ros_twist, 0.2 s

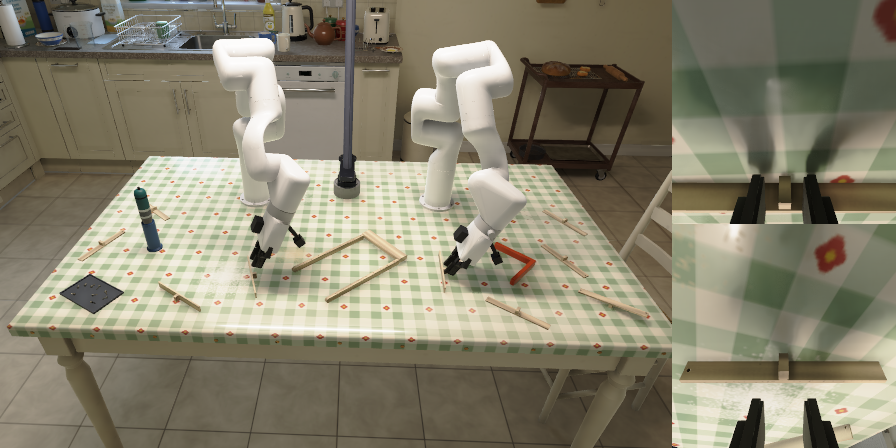R 495 -242 76, 14 -43 -89, 95 31 0, 24. L 455 318 36, -3 -45 -89, 100 -6 0, 24. Camera 1507 12 891, -82 -3 -57, -4 100 1

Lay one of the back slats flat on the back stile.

right_twist: {linear: {x: 0.000, y: 0.000, z: 0.000}, angular: {x: 0.00, y: 0.00, z: 0.00}}
right_gripper: {position: 0.024}
left_twist: {linear: {x: -0.001, y: 0.000, z: -0.022}, angular: {x: 0.00, y: 0.01, z: -0.01}}
left_gripper: {position: 0.001}
